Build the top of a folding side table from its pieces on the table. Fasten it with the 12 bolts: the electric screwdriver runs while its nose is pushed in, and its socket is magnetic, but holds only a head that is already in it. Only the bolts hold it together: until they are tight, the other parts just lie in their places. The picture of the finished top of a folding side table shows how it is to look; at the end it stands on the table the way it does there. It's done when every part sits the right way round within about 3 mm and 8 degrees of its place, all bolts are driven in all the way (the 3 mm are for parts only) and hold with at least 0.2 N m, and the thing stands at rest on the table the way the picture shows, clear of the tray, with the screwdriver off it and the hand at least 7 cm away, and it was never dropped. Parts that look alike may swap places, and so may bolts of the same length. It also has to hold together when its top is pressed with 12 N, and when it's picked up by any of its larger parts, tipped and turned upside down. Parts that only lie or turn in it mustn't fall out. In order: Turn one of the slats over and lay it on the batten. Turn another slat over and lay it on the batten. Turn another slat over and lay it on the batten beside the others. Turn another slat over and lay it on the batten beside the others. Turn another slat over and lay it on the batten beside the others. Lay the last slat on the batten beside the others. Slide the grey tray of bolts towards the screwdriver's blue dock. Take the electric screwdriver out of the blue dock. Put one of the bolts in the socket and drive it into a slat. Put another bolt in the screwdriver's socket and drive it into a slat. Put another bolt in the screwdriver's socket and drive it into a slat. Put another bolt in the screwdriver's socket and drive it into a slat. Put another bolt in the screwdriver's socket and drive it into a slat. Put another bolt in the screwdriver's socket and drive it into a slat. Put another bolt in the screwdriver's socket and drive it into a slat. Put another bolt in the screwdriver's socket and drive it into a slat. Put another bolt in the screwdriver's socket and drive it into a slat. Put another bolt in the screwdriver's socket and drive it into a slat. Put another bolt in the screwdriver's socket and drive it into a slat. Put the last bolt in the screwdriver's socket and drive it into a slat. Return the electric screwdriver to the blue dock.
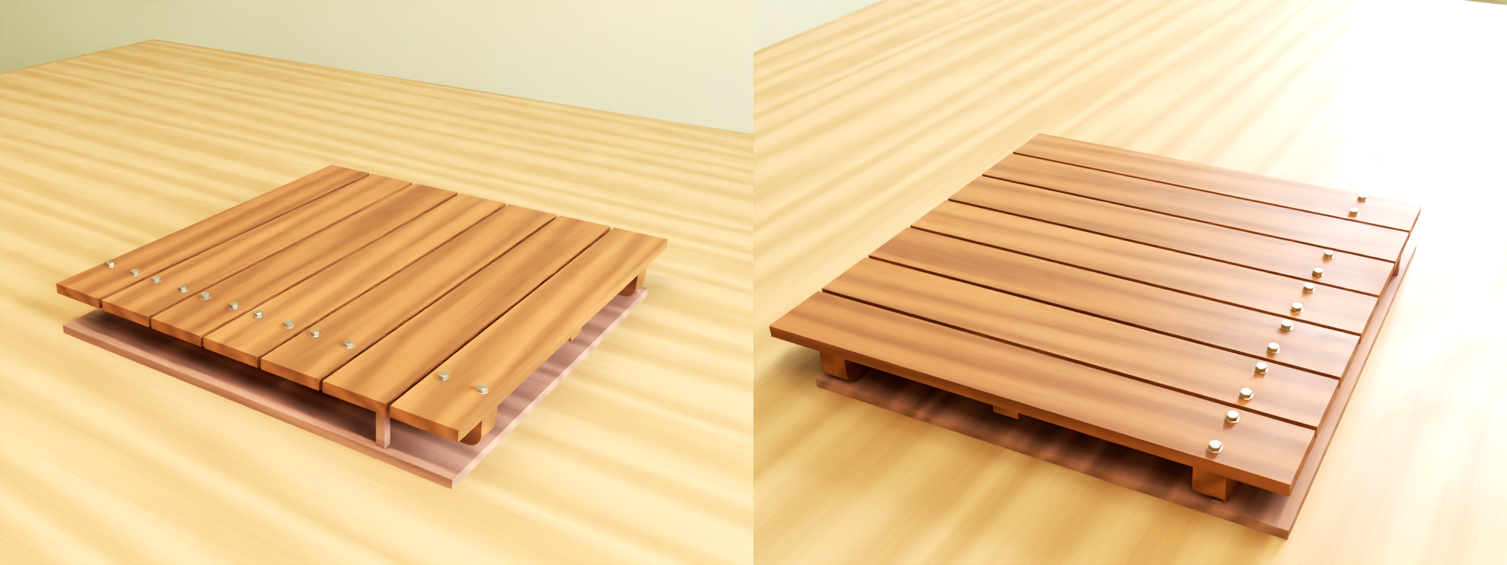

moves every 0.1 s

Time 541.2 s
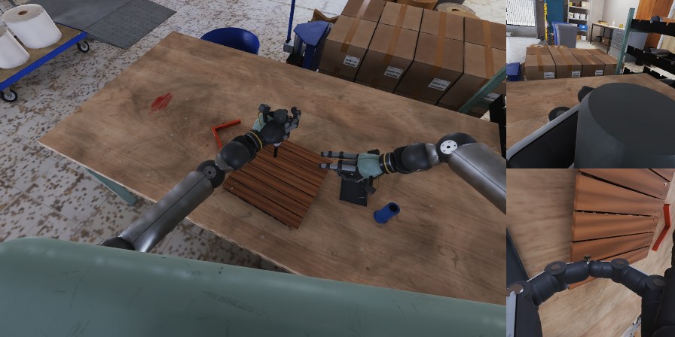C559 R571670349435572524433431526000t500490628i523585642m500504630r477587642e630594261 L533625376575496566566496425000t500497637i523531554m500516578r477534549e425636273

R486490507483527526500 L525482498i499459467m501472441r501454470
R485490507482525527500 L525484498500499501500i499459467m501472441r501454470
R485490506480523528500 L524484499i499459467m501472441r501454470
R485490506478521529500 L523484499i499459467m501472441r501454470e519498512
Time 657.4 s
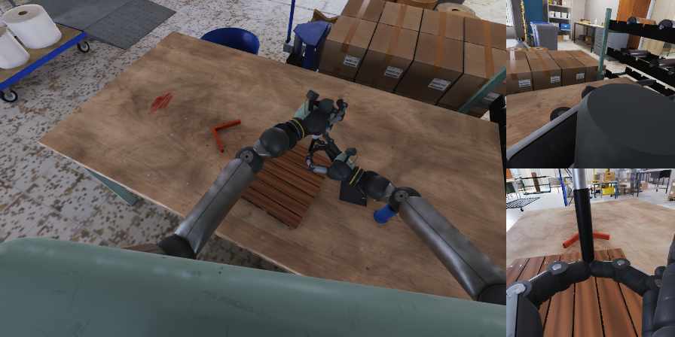C559 R547658362421503561561499579000t500492629i523587642m500505631r477577645e613620247 L561616374582496557557497418000t500501639i523531553m500517578r477534548e456636274

L499500501t500495498i498459467m502472443r502454471
L497500501t500493497i498459467m502472443r502454471
L496500501500500500500t500492497i498459467m502472440r502454471
L497500499t500491496i498459467m502472440r502454471
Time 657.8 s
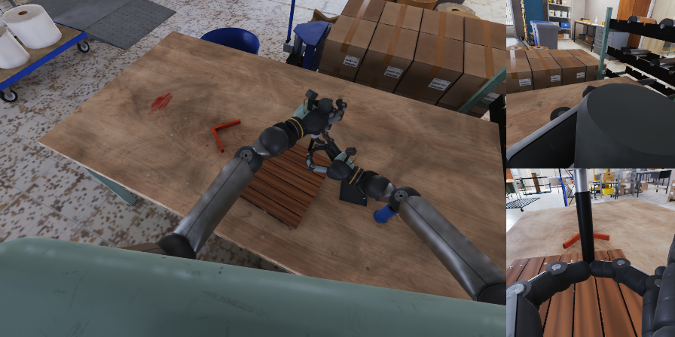C559 R547658362421503561561499579000t500491628i523587642m500506631r477577645e613620247 L561617375582496557557497418000t500502639i523531553m500517578r477534548e456636275

R499499499 L499499497t500490496i498459467m502474441r502454471
Rm500495497 L500498497t500489495i498459467m502470442r502454471
L501499498t500488495i498459467m502471442r502454471
Rt500503498 Lt500487495i498459467m502472442r502454471
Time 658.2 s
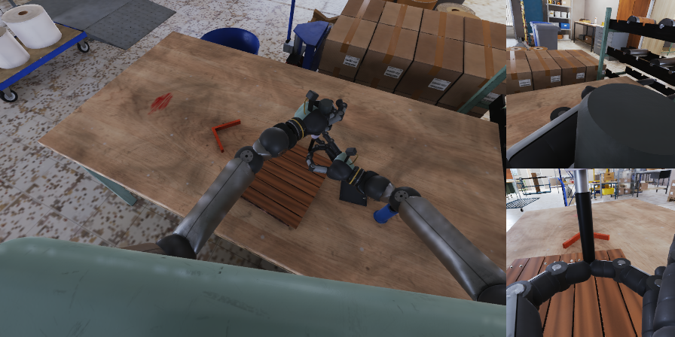C559 R547658362421503561561499579000t500492627i523587642m500505631r477577645e613620247 L561617375582496557557498418000t500500638i523531553m500517578r477534548e456636274

L499500499t500487495i498459467m502473442r502454471
Rt500502500m500494496 L499500500t500487494i498459467m502470442r502454471
Lt500486494i498459467m502471442r502454471
Lt500485493i498459467m502472443r502454471
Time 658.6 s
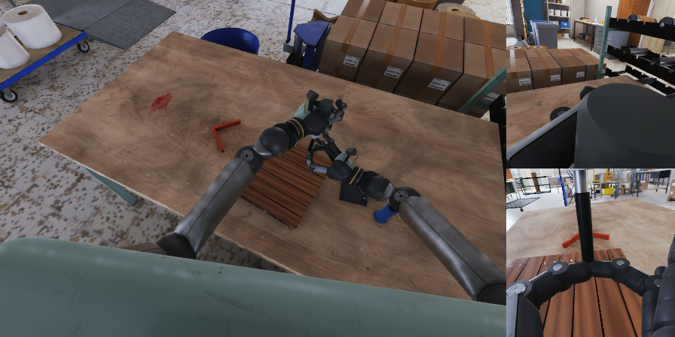C559 R547658362421503561561499579000t500493628i523587642m500505631r477577645e613620247 L561617375582497557557497418000t500499638i523531553m500517578r477534548e456636275

Lt500485493i498459467m502473442r502454471
Lt500484492i498459467m502474441r502454471
Rm500496497r500501500 Lt500484492i498459467m502472443r502454471
Rt500502499m500495497r500501499 Lt500492497i498459467m502473442r502454471
Lt500496498i498459467m502474441r502454471
Lt500497499i498459467m502472443r502454471
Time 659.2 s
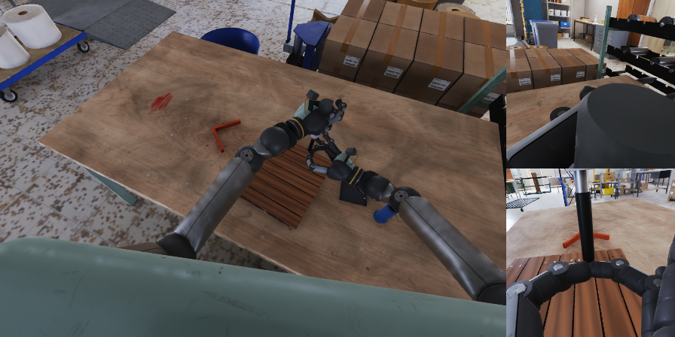C559 R547658362421503561561499579000t500493628i523587642m500504630r477578645e613620247 L561617375582497557557498418000t500500638i523531553m500517578r477534548e456636275

Lt500496499i498459467m502472440r502454471
Lt500495498i498459467m502471442r502454471
Rr500499501 Lt500493497i498459467m502472443r502454471
Lt500491496i498459467m502472443r502454471
Lt500490496i498459467m502472440r502454471
Lt500489496i498459467m502472440r502454471
Li498459467m502474441r502454471
Lt500488495i498459467m502470442r502454471
Lt500487495i498459467m502471442r502454471
Lt500487494i498459467m502472442r502454471
Lt500486494i498459467m502472443r502454471
Lt500486493i498459467m502473442r502454471
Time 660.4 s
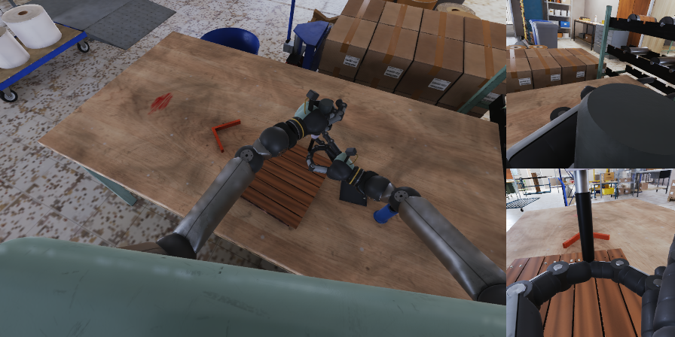C559 R547658362421503561561499579000t500493628i523587642m500504630r477577645e613620247 L561617375582497557557498418000t500500638i523531553m500517578r477534548e456636275

Lt500485493i498459467m502470442r502454471
Lt500485492i498459467m502471442r502454471
Lt500484492i498459467m502472442r502454471
Lt500484492i498459467m502473442r502454471
Lt500485493i498459467m502473442r502454471
Lt500494498i498459467m502474441r502454471
Lt500497499i498459467m502472443r502454471
Lt500497499i498459467m502473442r502454471
Lt500493497i498459467m502470442r502454471
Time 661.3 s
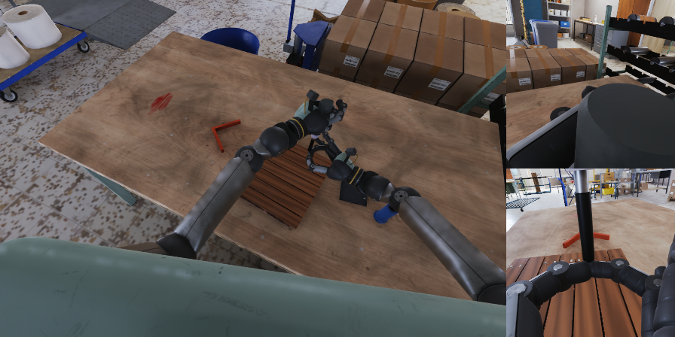C559 R547658362421503561561499579000t500493628i523587642m500504630r477577645e613620247 L561617375582497557557498418000t500501638i523531553m500517578r477534548e456636275

Lt500491497i498459467m502471442r502454471
Lt500490496i498459467m502472442r502454471
Lt500489496i498459467m502472443r502454471
Lt500488495i498459467m502472440r502454471
Lt500488495i498459467m502473440r502454471
Lt500487494i498459467m502474440r502454471
Lt500486494i498459467m502474441r502454471
Lt500486493i498459467m502471442r502454471
Lt500485493i498459467m502471442r502454471
Lt500487494i498459467m502472442r502454471
Lt500487494i498459467m502474441r502454471
Lt500487494i498459467m502472443r502454471
Lt500486493i498459467m502473442r502454471
Li498459467m502473439r502454471
Lt500485493i498459467m502471442r502454471
Lt500485493i498459467m502471442r502454471
Lt500484493i498459467m502472442r502454471
Lt500491496i498459467m502473442r502454471
Lt500496498i498459467m502473442r502454471
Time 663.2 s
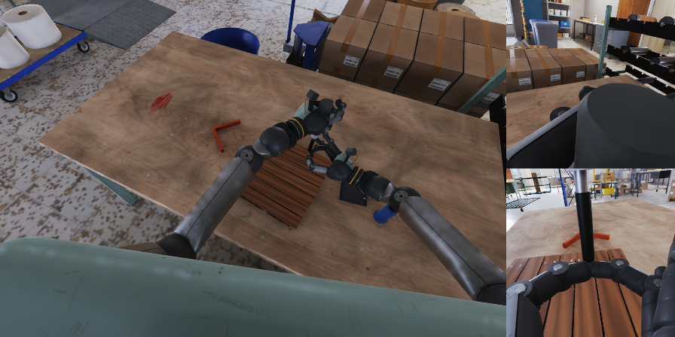C559 R547658362421503561561499579000t500493628i523587642m500504630r477577645e613620247 L561617375582497557557498418000t500498638i523531553m500517578r477534548e456636275

Lt500497499i498459467m502473442r502454471
Lt500497499i498459467m502474441r502454471
Lt500492497i498459467m502471442r502454471
Lt500490496i498459467m502471442r502454471
Lt500489495i498459467m502472442r502454471
Lt500488495i498459467m502470442r502454471
Lt500487495i498459467m502471442r502454471
Lt500487495i498459467m502472442r502454471
Lt500487494i498459467m502472443r502454471
Lt500486494i498459467m502472440r502454471
Lt500485493i498459467m502471442r502454471
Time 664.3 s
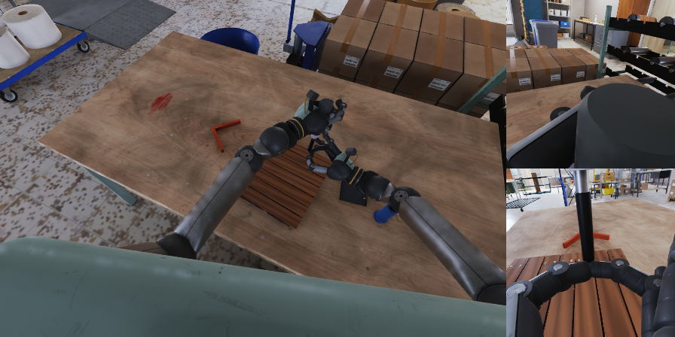C559 R547658362421503561561499579000t500493628i523587642m500504630r477577645e613620247 L561617375582497557557498418000t500499638i523531553m500517578r477534548e456636275

Lt500487494i498459467m502472442r502454471
Lt500487494i498459467m502473442r502454471
Lt500486493i498459467m502474441r502454471
Li498459467m502472443r502454471
Lt500485493i498459467m502471442r502454471
Li498459467m502473439r502454471
Lt500485493i498459467m502471442r502454471
Lt500492497i498459467m502473439r502454471
Lt500496498i498459467m502471442r502454471
Li498459467m502473439r502454471
Lt500496498i498459467m502471442r502454471
